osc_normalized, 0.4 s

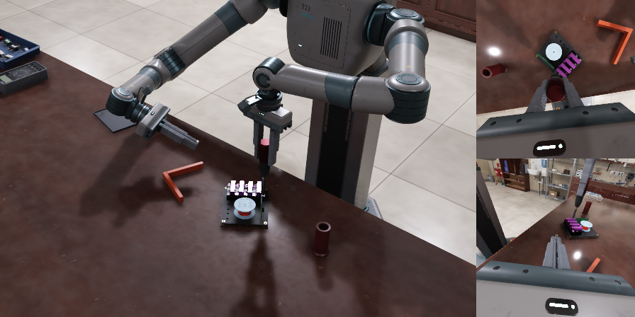R 553 -146 95, -32 87 -37, 94 34 0, 2. L 548 118 172, 0 0 -100, -4 -100 0, 37. Base. Camera 1709 943 1217, -63 -50 -60, -63 77 2

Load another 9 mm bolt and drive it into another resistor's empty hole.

[-0.001, 0.000, 0.000, 0.000, 0.000, 0.000, 1.00, 0.002, 0.003, 0.257, 0.000, 0.000, 0.000, 0.57, 0.000, 0.000, 0.000]
